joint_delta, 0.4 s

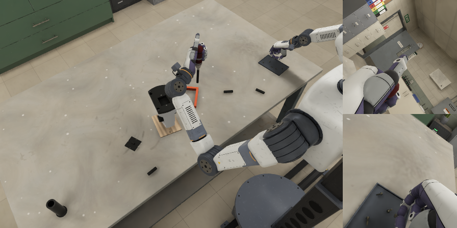R joints 72 69 -109 81 96 -15 3, 558 -444 29, 0 13 -99, 99 11 2, 0, tips 17 41 106, 19 54 107, 7 43 68, -10 42 60, -21 40 54. L joints 28 17 -2 101 104 -65 38, 534 90 422, -34 -93 16, -94 33 -11, 0, tips 66 -95 79, 22 -42 80, 5 -41 77, -12 -37 73, -29 -47 75. Torso joints 718. Base. Camera -72 686 1165, 49 -30 -81, -59 -80 -6

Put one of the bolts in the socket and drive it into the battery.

R531522499622310503846500t500501499i500498499m500500500r500500500l500500500 L502501499501499500501500t498499501i500501496m500500494r500499496l500500498
